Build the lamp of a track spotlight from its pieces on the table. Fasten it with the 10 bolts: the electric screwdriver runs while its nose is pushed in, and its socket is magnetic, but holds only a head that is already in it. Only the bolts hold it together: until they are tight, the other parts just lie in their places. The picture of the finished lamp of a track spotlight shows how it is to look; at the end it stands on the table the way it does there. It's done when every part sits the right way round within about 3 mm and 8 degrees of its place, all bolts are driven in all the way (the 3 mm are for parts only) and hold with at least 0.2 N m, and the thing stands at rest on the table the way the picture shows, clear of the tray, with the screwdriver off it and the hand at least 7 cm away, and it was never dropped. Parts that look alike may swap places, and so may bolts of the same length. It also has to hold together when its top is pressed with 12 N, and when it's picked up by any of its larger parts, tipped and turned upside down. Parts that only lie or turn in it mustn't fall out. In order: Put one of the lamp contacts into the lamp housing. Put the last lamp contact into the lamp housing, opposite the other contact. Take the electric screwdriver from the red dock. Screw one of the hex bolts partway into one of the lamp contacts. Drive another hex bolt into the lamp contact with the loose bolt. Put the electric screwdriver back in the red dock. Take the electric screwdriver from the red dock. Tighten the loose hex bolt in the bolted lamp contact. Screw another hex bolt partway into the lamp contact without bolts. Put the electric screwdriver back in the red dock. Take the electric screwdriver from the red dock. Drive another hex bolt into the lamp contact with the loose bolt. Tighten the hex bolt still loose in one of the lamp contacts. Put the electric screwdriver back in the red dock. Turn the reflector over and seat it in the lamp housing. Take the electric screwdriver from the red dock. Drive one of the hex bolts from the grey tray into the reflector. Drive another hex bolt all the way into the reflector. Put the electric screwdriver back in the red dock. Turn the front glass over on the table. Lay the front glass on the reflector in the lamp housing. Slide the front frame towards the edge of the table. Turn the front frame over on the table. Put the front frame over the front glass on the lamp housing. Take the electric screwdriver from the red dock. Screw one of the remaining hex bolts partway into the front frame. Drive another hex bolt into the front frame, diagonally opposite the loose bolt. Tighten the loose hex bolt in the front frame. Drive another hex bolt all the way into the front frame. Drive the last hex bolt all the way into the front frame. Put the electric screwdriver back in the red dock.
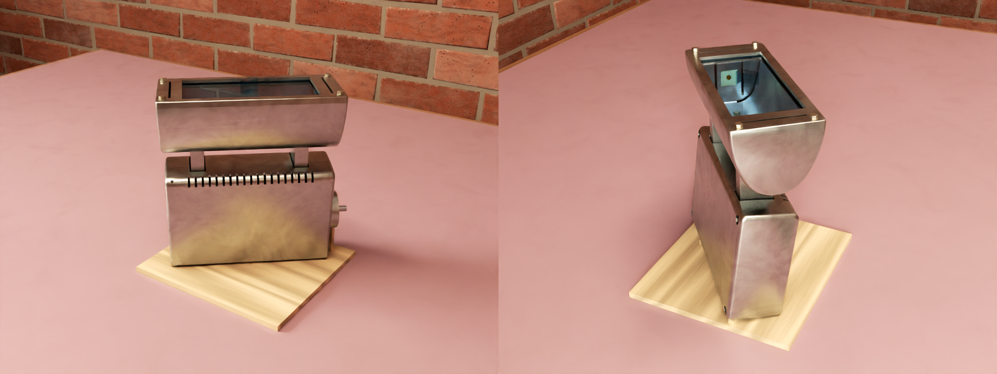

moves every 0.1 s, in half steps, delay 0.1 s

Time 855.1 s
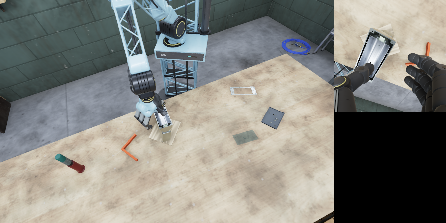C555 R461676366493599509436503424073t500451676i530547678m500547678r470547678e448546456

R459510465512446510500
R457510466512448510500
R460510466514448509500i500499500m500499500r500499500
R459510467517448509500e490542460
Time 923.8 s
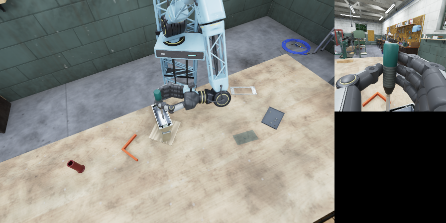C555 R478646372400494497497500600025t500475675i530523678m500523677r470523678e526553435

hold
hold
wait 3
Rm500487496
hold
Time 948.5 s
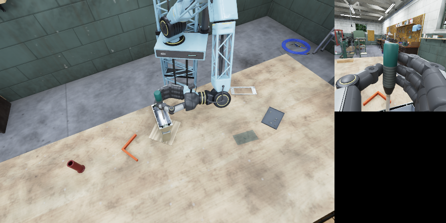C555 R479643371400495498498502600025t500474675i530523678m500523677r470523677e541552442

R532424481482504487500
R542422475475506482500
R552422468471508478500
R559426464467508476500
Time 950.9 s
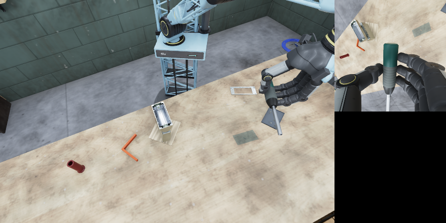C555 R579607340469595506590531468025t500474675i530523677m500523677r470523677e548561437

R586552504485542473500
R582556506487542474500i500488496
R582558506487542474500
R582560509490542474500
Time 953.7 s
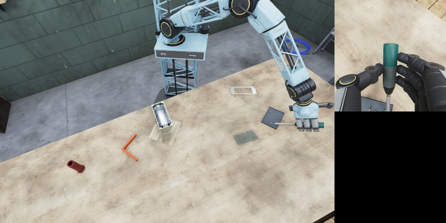C555 R674711363550583473453500412026t500474675i530523677m500523677r470523678e576581444

R496512504
R494506503
R496502501
hold
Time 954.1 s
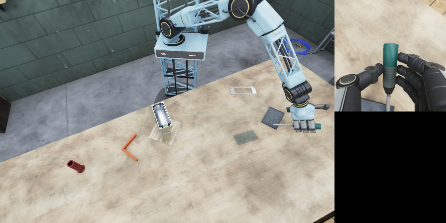C555 R673714363550582473453500412026t500474675i530523677m500523677r470523678e576582443

Rm500488496
hold
hold
hold
hold
hold
hold
hold
Rt500522491
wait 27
Ri500489497
hold
hold
Ri500488496
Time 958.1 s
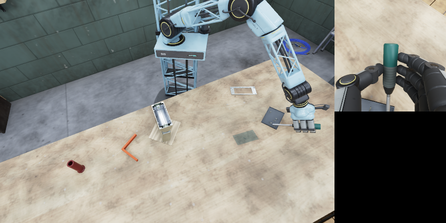C555 R673714363550583473453500412026t500474675i530523678m500523677r470523678e576582443

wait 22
R498498504501498501500
R496500507501496501500
R494504511503494503500
R492506512503492503500
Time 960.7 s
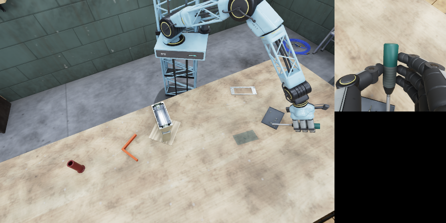C555 R673715365549583476455500411026t500474675i530523678m500523677r470523678e575582443

R497506514501492501500
R500508511501494501500
R505506517500490500500
R513502526500484500500
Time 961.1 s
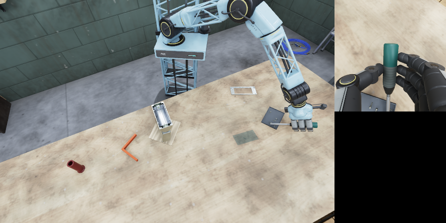C555 R673717368550584479461500408026t500474675i530523678m500523677r470523677e574582441

R516498535500478500500
R517498542501472499500
R514498544501470499500
R511498544501470499500
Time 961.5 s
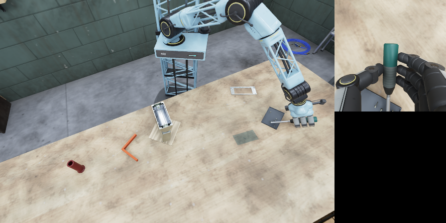C555 R677717377553584489479500402026t500474675i530523678m500523677r470523677e571583438

R511498547500468500500e489502488
R510498548500468500500
R504496548501468499500
R498496548501468499500
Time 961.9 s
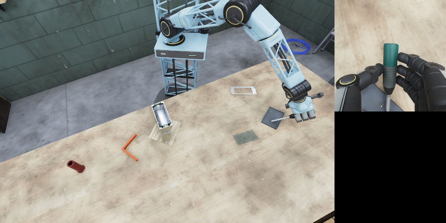C555 R679717387554584502503500400026t500474675i530523678m500523677r470523677e569583436

R497496541501472499500
R496496531501478499500
R496496520501488499500
hold
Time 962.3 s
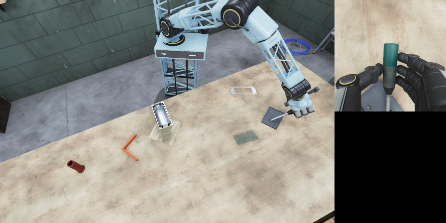C555 R678717395553584511519500402026t500474675i530523678m500523677r470523677e566583433

R503492503
R504490499
R507486504500498500500
R512486513500494500500
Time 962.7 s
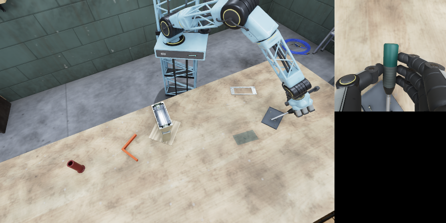C555 R679715395553584511520501402026t500474675i530523678m500523677r470523678e566583434

R513488526500488500500
R513494537500484500500
R509496536499484501500
R505498528499488501500
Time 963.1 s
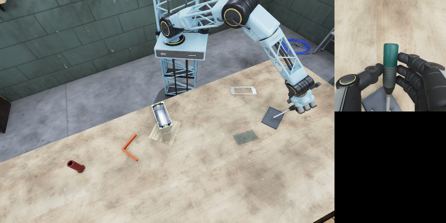C555 R682714402552584516530500405026t500474675i530523678m500523677r470523678e568583435

R502498514500492500500
hold
hold
hold
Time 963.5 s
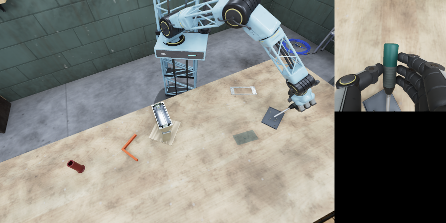C555 R682714404551584518533500406026t500474675i530523678m500523677r470523678e568583435

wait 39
R497500503500500503500
R497506508498496507500
R498516515494490511500
R496530523492484518500
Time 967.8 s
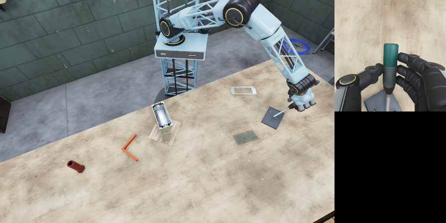C555 R682715405548586519535501406026t500474675i530523678m500523677r470523678e571584438

R492536524491482522500
R491530517491486517500
R487520507495492510500
R483510499498494504500
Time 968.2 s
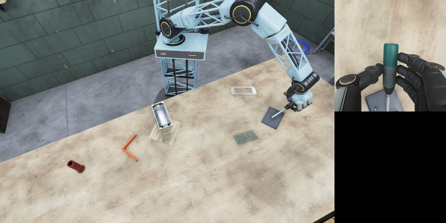C555 R680722409535592518545500411026t500474675i530523678m500523677r470523677e579586443

R482504498499494501500
R480498496
R478496494500498500500
R476498489
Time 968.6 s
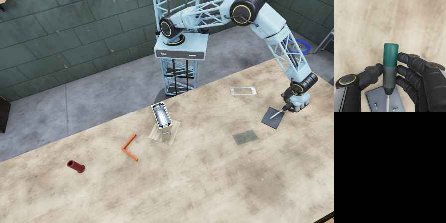C555 R676723408533593518548500412026t500474675i530523678m500523677r470523677e577585442

R475498485
R475498485
R476498486
R486498485501504499500
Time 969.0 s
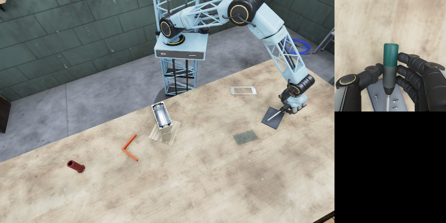C555 R671724405533593519548500412026t500474675i530523678m500523677r470523677e574584440

R494498479500512500500
R504498463500526500500
R512498454500538500500
R510498447500542500500
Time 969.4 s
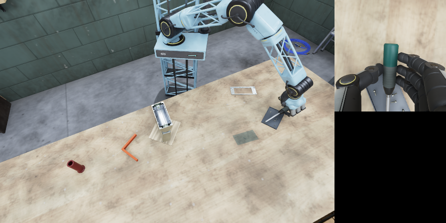C555 R671723399535592514536501407026t500474675i530523678m500523677r470523677e575585440

R507498449499540499500
R501498460499530499500
R498498474499520499500
R500496489499510499500
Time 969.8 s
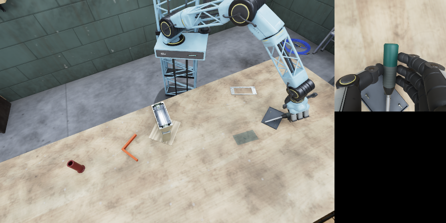C555 R672724389538592505511501401026t500474675i530523678m500523677r470523677e577585442

hold
hold
R499498501500500500500
hold
hold
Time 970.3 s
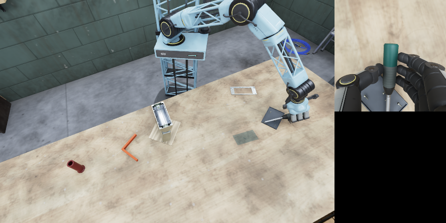C555 R672723388538592503508500400026t500474675i530523678m500523677r470523677e577585442

R499498499
hold
hold
hold
hold
hold
hold
hold
hold
hold
hold
hold
hold
hold
hold
hold
hold
hold
hold
Rr500489497
hold
hold
hold
Rr500488496
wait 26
R499498490499508499500
R498496477500520497500
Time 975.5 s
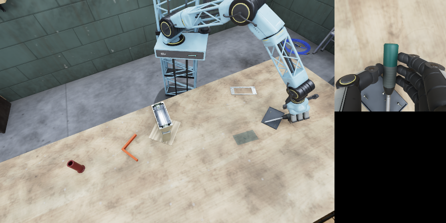C555 R672723388538592503507500400026t500474675i530523678m500523677r470523678e577585442

R496494466500528497500
R493494460499532496500
R490494457499532496500
R489494459499532496500
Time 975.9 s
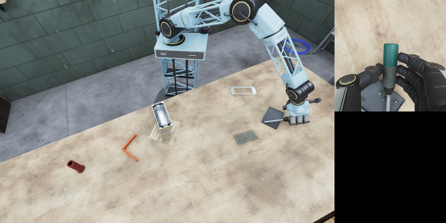C555 R671723380540591495486500401026t500474675i530523678m500523677r470523677e578585443

R487494466499528496500
R488496476500524497500
R488496481499518499500
R490498490499512499500
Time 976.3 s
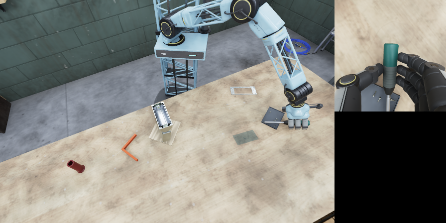C555 R669722373540591487467501406025t500474675i530523678m500523677r470523677e579584445

R489498491499510499500
R489500491500508500500
R492502494
R493502498500504500500
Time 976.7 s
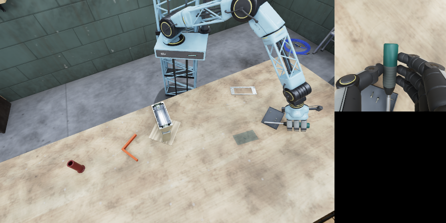C555 R667722370539590484461501408025t500474675i530523678m500523677r470523677e580584445

hold
hold
hold
hold
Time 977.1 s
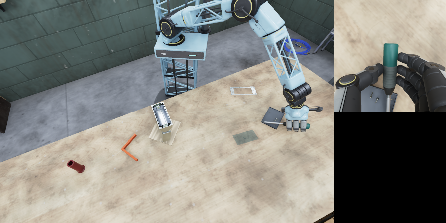C555 R667722370539590483459501409025t500474675i530523678m500523677r470523677e580584446

hold
hold
hold
hold
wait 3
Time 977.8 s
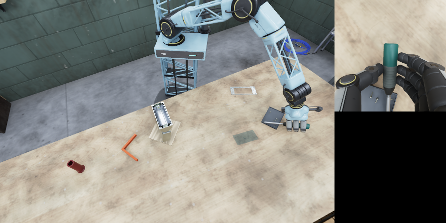C555 R667722370539590483459501409025t500474675i530523678m500523677r470523677e580584446

hold
hold
hold
hold
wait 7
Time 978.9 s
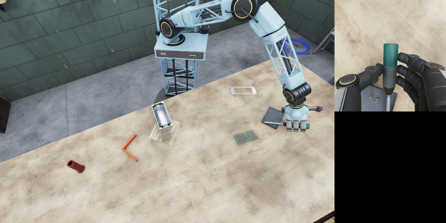C555 R667722370539590483459501409025t500474675i530523678m500523677r470523678e580584446

Rr500489497
hold
hold
hold
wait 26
